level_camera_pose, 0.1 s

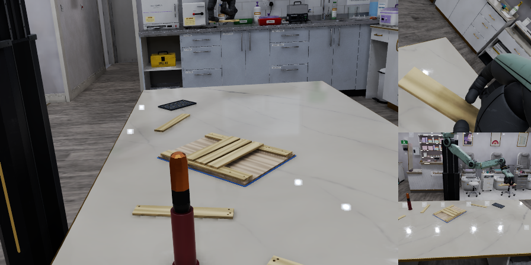R 95 92 1726, 0 100 0, 93 0 37, 18, tips 22 31 129, 23 81 130, 8 55 76, -13 52 67. Base. Camera 445, -2 32 95, 100 5 0
R524523681500600500593500537018t500500500i500500500m500500500r500500500 B500500500

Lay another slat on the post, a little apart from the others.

R524523681500600500593500537003t501506499i501493498
